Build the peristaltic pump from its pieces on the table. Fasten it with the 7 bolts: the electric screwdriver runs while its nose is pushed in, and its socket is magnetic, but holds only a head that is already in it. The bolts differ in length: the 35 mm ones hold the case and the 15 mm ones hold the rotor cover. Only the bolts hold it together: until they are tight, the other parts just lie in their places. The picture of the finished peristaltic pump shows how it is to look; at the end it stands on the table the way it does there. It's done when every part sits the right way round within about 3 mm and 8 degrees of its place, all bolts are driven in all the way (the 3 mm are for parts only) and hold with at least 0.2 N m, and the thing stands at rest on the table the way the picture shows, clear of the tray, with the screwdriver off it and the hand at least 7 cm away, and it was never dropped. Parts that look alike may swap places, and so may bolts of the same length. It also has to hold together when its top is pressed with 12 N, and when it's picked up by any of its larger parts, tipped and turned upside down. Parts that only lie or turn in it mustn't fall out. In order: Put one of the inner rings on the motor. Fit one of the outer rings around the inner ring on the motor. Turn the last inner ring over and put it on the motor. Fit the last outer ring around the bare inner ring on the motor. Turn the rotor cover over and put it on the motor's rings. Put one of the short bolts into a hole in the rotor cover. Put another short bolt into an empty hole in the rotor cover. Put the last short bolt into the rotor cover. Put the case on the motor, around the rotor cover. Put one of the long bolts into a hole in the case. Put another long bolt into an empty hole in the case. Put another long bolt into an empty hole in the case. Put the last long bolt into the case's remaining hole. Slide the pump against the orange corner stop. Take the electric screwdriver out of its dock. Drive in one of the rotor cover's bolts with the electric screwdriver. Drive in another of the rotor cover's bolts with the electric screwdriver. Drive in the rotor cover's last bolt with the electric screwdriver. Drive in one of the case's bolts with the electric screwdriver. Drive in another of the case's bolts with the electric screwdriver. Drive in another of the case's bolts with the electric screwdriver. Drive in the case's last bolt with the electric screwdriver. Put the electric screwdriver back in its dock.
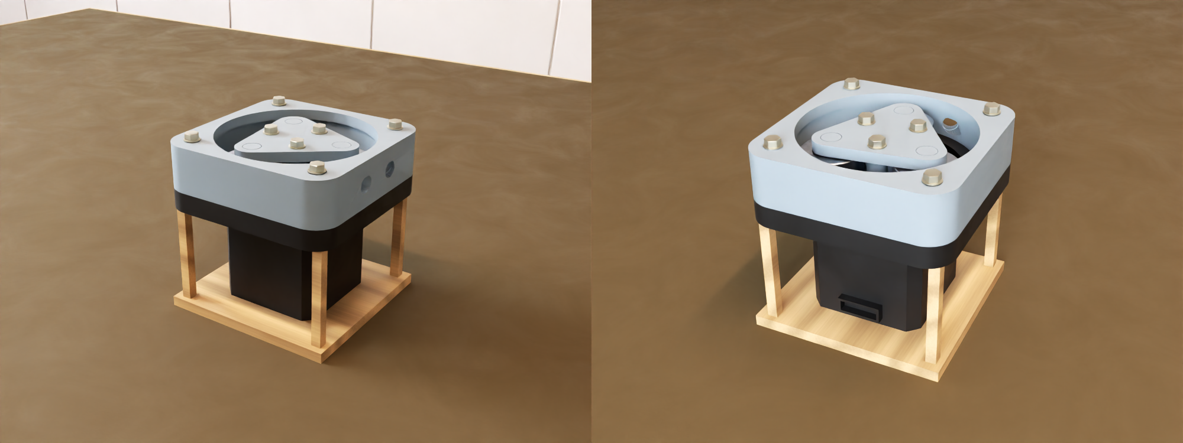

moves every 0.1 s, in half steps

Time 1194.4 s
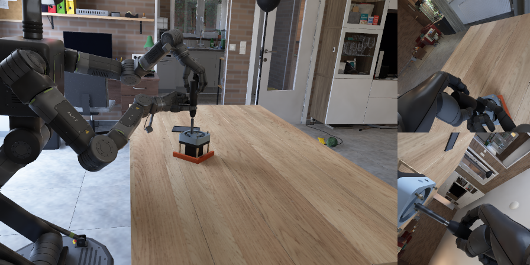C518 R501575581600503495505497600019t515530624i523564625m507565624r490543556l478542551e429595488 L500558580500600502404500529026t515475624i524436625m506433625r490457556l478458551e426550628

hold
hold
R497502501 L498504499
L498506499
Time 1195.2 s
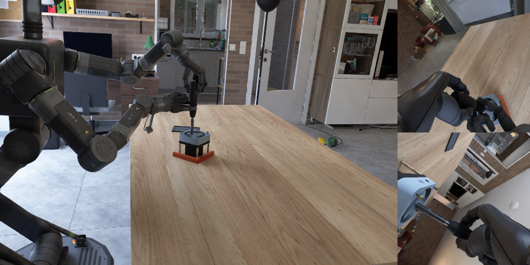C518 R501575581600503495505497600019t515530624i523564625m507565624r490543556l478542551e428595488 L500558580500600502404500529026t515475624i524436625m506433625r490457556l478458551e426550628

R497502501 L498504499
L498506499
R497502501
hold
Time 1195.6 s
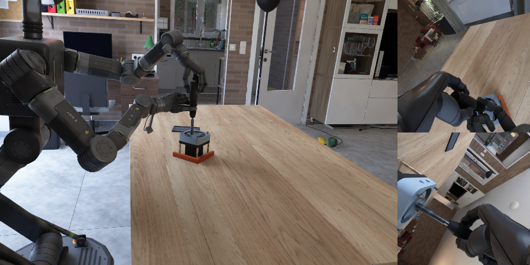C518 R501576581600503495505497600019t515530624i523564625m507565624r490543556l478542551e428595488 L500559580500600502404500529026t515475624i524436625m506433625r490457556l478458551e425550628

R497502501
hold
R497504501t504528489
L500506500
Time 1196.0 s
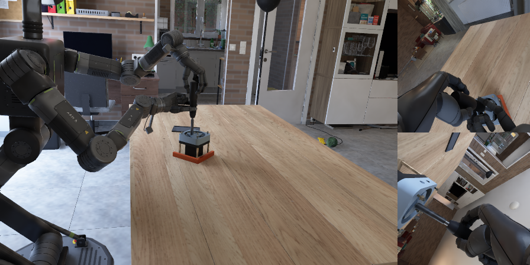C518 R501576581600502495505497600019t515530624i523564625m507565624r490543556l478542551e428595488 L500559580500600502404500529026t515475624i524436625m506433625r490457556l478458551e425550628

hold
R497502501 Lt503468488
hold
L498504499
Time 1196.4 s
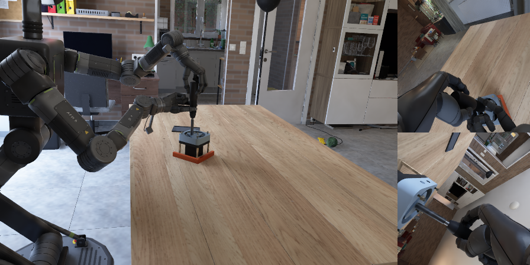C518 R501576581600503495505497600019t515530624i523564625m507565624r490543556l478542551e428595488 L501559580500600502404500529026t515475624i524436625m506433625r490457556l478458551e425551628

R497502501
L498504499
R497502501 L498506499
R494502501i498486495m499491497 Lt496469488i497517494m501511495
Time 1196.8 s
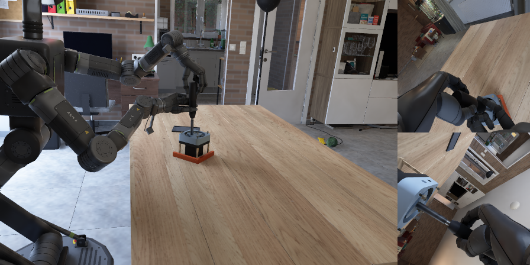C518 R501576581600503495505497600015t514531624i523561624m507561623r490543556l478542551e428595488 L500559580500600502404500528024t525475624i524435625m505437624r490457556l478458551e425551629

Lt489469488m501509496
Ri499487495 L498504499502502501500
R489502505t505524490m499492496 Lt492468488
Rt505523491i499485494 Lt493468488i498516495m501510496
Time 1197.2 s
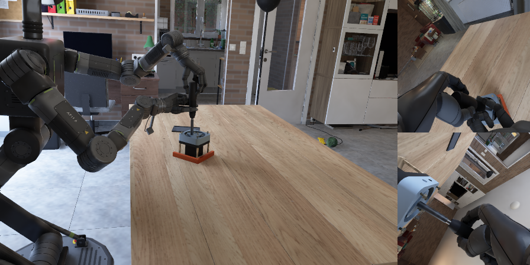C518 R502576580600502495506497600013t514534622i523562624m506562624r490543556l478542551e428595488 L500559580500600502404499529025t520476624i523436625m505436624r490457556l478458551e425550628

R489504505 Li498515495
Rm500491496 Lt494468488
Ri498484494
Rt505520492
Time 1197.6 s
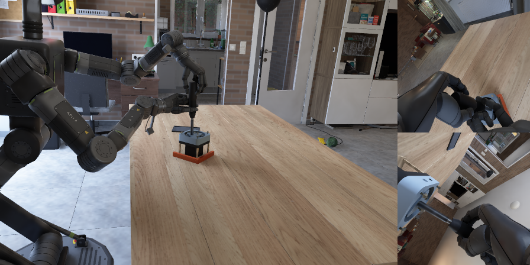C518 R502576580600502494506497600011t514535622i523562624m506562624r490543556l478542551e428595488 L500559580500600502404499529026t516477624i523437625m506435624r490457556l478458551e425550628

Rm499491495 Li499513496
Re442546538 Le507556441
hold
hold
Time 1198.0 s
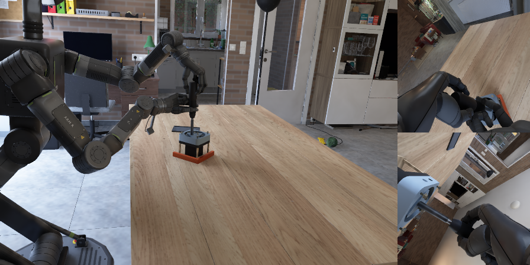C518 R502577580600503494506497600011t514535622i523561624m506561624r490543556l478542551e422601493 L500559580500600502404499529026t516477624i524437625m506435624r490457556l478458551e426557621

R487500505t504523491i498489496 L502500501e499496504
R487498505 L502498501m500510497
R487494505 L502494501e501486513
R487490505t504524490i499484495m500488495 L500492500
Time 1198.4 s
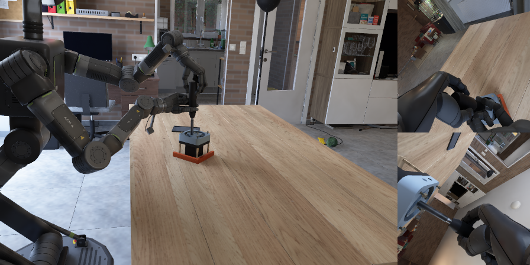C518 R502576580600503494506497600011t514537622i523562625m506562624r490543556l478542551e422600493 L500559580499600503404499529026t515477624i524437625m507435624r490457556l478458551e426556622

R487488505 L500490500e501482513
R487486505i498483494m500487494 L500490500m500511496
R487486505t503524490 L500488500e499480512
R485484504 L499484497
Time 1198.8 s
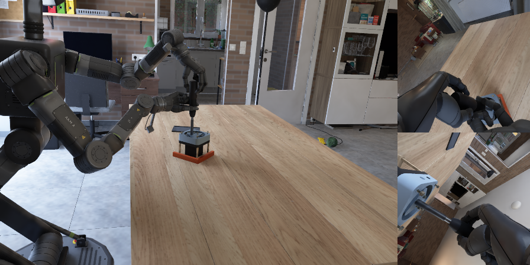C518 R502575580600503494506497600010t516537622i524562625m507561624r490543556l478542551e423600493 L500558581499600503404498529026t515477624i524437625m507434625r490457556l478458551e426553625

R485482504 Lt499467488e500480510
L498488499
R491488503
Rt502523490m498488495 Lt503469489m499514494
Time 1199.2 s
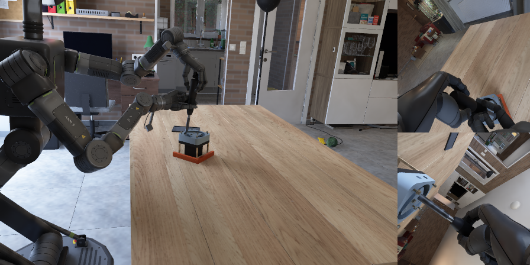C518 R501574581600503495505497600006t515539621i523560624m507559624r490543556l478542551e423600493 L500556581499600503404498529026t511475623i524437625m508432626r490457556l478458551e426550626

Lt504468489i497513495
Lt505468489
Rt503523490 Lm499515493
R493492500m500489494 Lt506468489
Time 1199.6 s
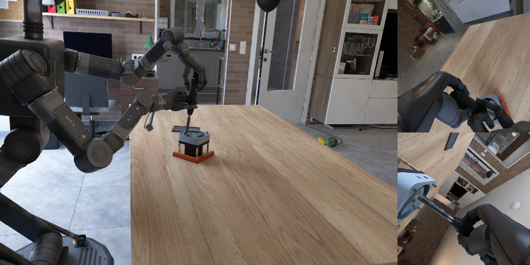C518 R501574581600503495505497600006t515539622i523560624m505559624r490543556l478542551e423599493 L500556581499600503404498529026t511475623i523437625m507432626r490457556l478458551e426550626

hold
Lt506468489
Lt506468489
hold
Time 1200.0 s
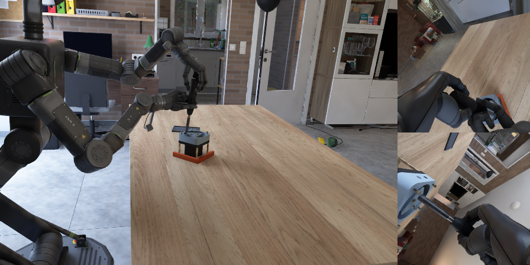C518 R501574581600503495505497600006t515539622i523559624m506559624r490543556l478542551e423599493 L500556581499600503404498529026t512475623i523437625m507433626r490457556l478458551e426550626

Lt507468489
hold
hold
hold
